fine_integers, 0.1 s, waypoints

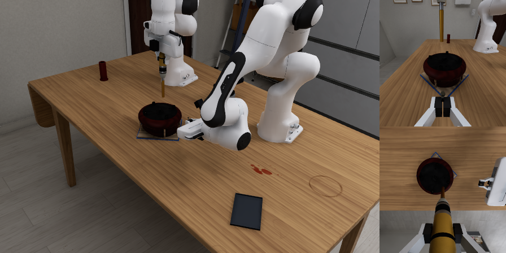R 442 45 349, 3 -1 -100, 1 100 -1, 29. L 438 214 138, 0 -98 -19, -100 0 0, 2. Camera 1236 1090 859, -57 -63 -53, -75 66 3
44163,4483,34889,92,31163,-80,2929,43843,21369,13824,13480,-13497,11140,166

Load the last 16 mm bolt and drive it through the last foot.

44178,9709,36190,18,31194,34,24,43861,21357,13826,13468,-13495,11148,20
